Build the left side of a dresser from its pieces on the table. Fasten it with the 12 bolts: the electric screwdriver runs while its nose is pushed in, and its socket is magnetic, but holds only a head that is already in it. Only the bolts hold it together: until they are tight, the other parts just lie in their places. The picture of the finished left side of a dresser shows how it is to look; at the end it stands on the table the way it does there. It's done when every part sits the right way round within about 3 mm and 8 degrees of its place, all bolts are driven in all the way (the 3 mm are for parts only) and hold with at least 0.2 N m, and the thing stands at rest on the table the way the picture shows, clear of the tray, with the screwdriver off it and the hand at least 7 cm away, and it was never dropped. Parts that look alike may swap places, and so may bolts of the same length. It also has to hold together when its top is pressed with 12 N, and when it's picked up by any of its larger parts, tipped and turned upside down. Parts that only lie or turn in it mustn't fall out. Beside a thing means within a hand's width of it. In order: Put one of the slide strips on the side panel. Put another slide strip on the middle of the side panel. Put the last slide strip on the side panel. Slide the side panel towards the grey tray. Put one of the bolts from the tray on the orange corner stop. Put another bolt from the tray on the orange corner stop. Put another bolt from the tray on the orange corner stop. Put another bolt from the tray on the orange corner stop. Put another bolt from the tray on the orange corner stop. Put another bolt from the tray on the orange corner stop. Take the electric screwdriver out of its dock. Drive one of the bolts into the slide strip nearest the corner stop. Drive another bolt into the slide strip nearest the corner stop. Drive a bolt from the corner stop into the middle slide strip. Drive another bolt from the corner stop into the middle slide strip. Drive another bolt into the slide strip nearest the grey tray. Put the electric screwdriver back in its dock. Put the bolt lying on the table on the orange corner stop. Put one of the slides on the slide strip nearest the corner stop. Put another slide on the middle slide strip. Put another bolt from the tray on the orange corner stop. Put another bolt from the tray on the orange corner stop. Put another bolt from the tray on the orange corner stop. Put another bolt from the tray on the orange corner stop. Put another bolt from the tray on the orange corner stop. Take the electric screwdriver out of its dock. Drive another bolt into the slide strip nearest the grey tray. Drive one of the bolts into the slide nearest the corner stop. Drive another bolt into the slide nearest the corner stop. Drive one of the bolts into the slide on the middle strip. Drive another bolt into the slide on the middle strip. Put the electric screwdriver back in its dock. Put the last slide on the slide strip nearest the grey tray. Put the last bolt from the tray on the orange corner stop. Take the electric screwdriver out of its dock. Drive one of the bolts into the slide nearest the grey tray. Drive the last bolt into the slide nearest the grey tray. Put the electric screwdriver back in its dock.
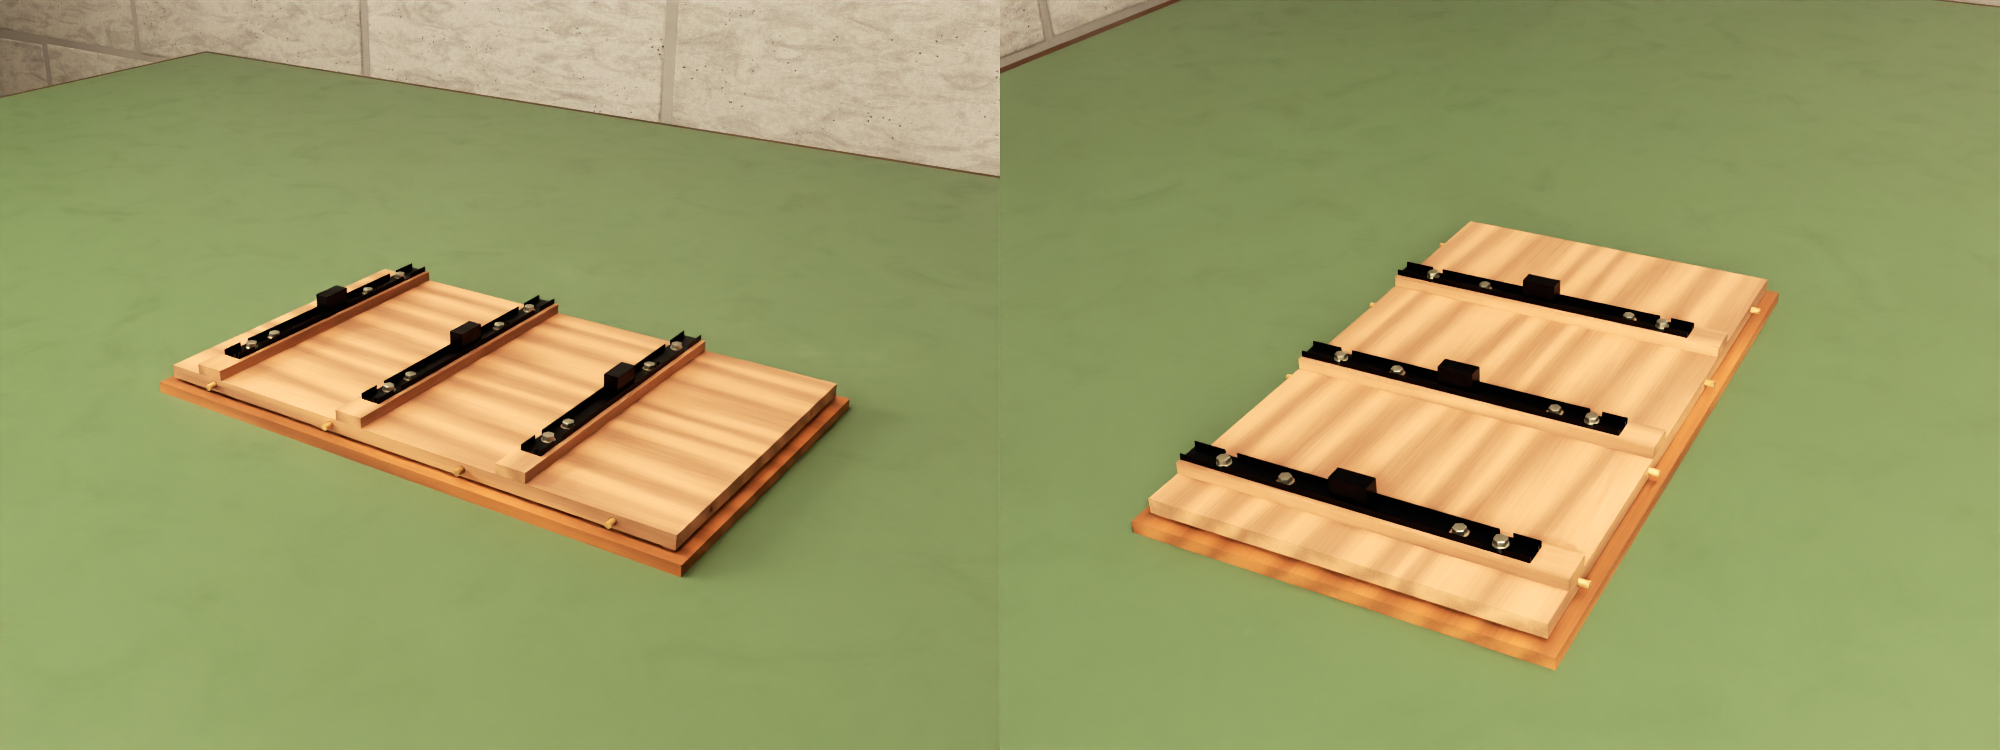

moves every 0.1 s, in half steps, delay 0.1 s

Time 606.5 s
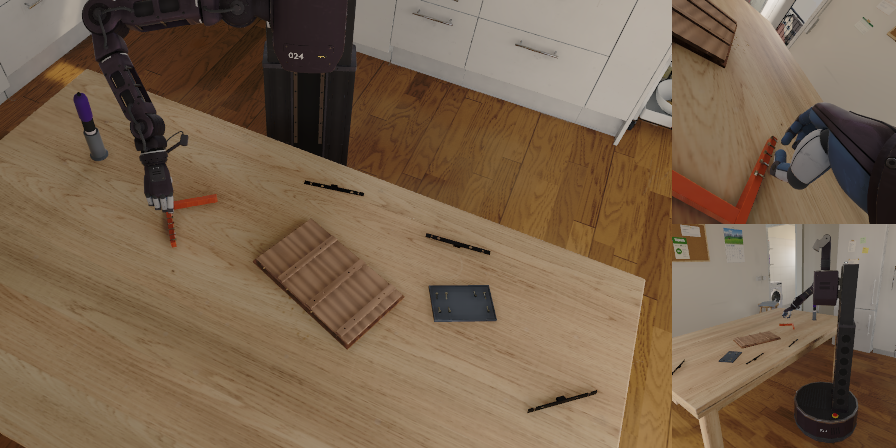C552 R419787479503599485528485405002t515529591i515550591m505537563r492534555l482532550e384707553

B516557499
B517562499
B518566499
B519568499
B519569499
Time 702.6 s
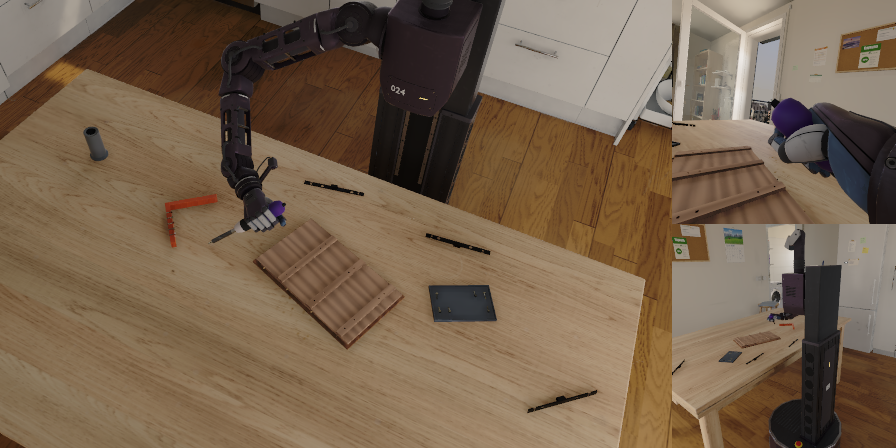C552 R487774457565556449488441420000t530552587i516529565m504527563r493523559l482524555e458733554

R554428450492526445500
R550430452492528441500
R543430457494530441500r500511482
R535440463494528441500
R526452468494526445500
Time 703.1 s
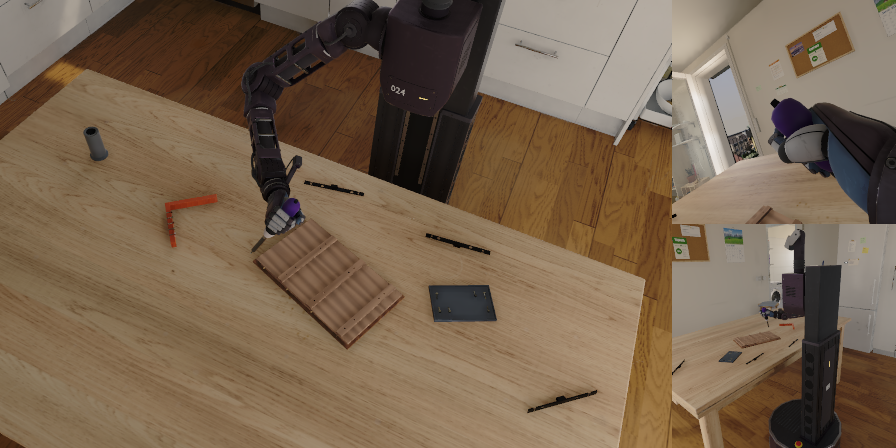C552 R499756444570519432445454430000t530552587i516529565m504527563r493523559l482524555e469749554

R518464473496524452500
R514472477495522458500m501511480
R511484483497520466500i501509478
R509496487498516472500r499511482
R507506492500512480500m500511481
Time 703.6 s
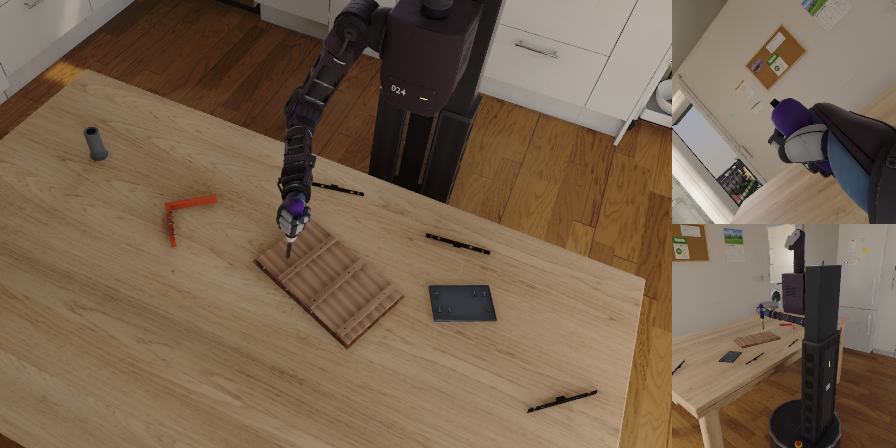C552 R501749438559491420420477444000t530552587i516529565m505526562r493523559l482524555e496768552

R504514496499506490500
R504514498
hold
hold
Rr498511483
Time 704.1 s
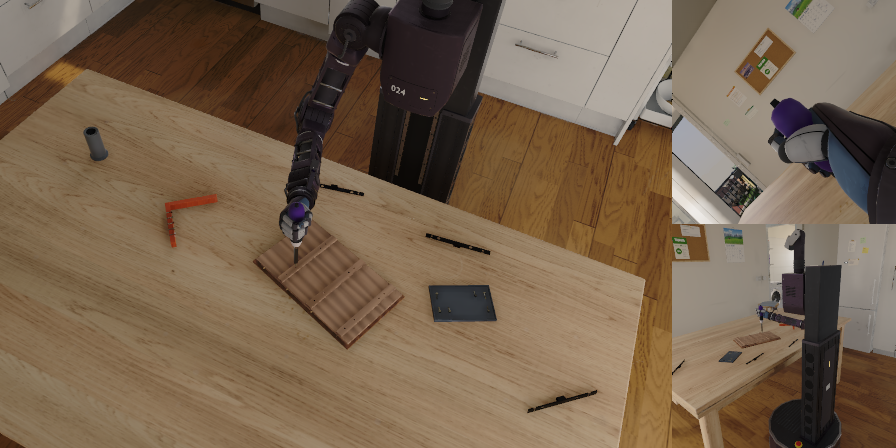C552 R502751438555487418417482447000t530552587i516529565m505526562r493523559l482524555e503771551

R502498500
R502498500502500500500
hold
hold
Rt498510494
hold
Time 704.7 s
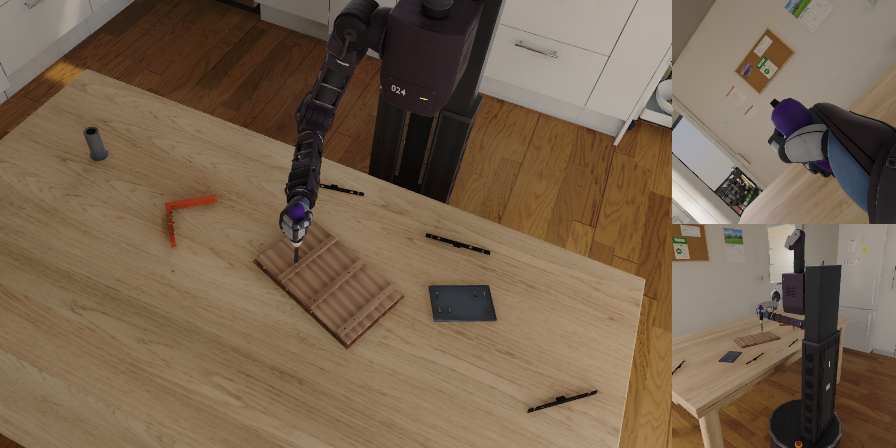C552 R502751438555487418417483447000t530552587i516529565m505526562r493523559l482524555e504771551

hold
Rl499511484
hold
Rm500511482r499512483
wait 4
R502502500
R502506502
R502508502
R502506502l500511484
R502504500
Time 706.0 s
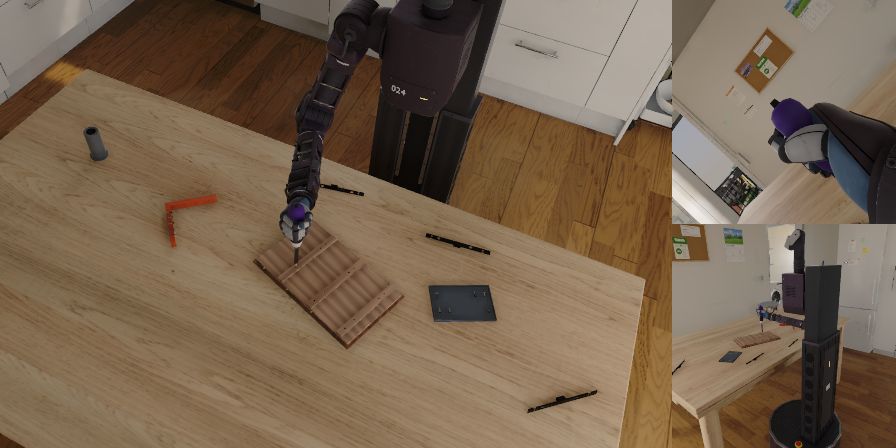C552 R502752438555487418417483447000t530552588i516529565m505527563r493523559l482524555e503771551

Rt498511493
Ri502509478
Rr499512483
hold
hold
Ri501509478l500511485
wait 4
